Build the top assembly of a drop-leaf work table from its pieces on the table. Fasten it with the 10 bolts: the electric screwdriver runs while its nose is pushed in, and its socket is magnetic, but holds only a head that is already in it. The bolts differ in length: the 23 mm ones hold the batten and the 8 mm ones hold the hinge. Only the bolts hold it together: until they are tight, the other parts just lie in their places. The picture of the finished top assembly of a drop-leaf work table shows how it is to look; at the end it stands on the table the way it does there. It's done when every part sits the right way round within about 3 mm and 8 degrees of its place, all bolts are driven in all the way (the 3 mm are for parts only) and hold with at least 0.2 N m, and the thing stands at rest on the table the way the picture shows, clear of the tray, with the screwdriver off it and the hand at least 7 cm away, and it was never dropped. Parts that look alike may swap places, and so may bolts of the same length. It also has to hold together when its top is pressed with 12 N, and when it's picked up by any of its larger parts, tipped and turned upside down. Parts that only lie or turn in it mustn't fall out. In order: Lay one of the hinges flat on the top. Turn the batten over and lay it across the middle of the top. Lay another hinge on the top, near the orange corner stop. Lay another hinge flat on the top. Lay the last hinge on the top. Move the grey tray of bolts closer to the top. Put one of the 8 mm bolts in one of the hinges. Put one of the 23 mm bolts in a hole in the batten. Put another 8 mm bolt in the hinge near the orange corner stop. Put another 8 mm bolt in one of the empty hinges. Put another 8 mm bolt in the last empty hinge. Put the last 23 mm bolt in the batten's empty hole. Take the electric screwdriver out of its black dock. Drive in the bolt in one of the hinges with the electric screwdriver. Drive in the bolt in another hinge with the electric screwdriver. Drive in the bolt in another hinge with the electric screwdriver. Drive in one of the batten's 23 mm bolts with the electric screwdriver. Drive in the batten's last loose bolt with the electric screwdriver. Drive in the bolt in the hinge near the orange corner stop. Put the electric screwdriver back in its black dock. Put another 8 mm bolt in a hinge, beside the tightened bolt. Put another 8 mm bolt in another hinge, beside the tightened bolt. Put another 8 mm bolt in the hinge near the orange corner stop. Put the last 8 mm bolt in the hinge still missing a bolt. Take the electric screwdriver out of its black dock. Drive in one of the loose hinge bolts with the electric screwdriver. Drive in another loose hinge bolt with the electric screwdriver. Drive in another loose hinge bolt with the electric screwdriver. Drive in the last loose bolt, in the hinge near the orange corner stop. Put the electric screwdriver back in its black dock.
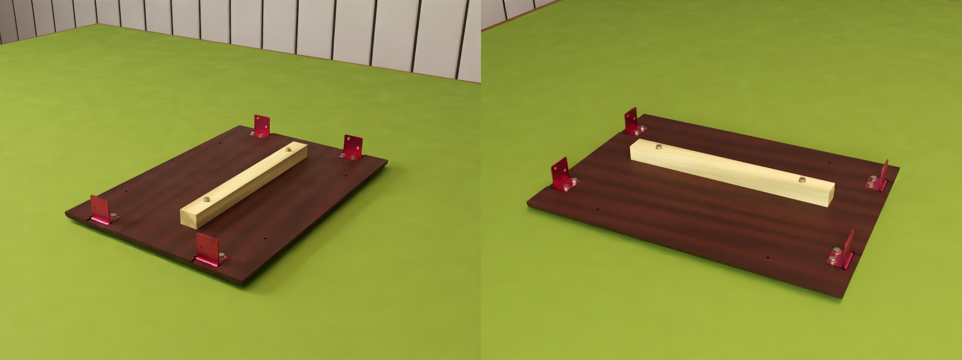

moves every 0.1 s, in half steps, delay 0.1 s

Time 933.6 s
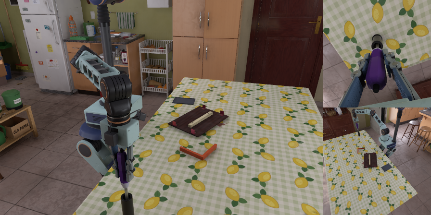C526 R469632402500600499588500452029e429565481

R501440501
R501464501
R502468510500496500500
R508464524499488499500
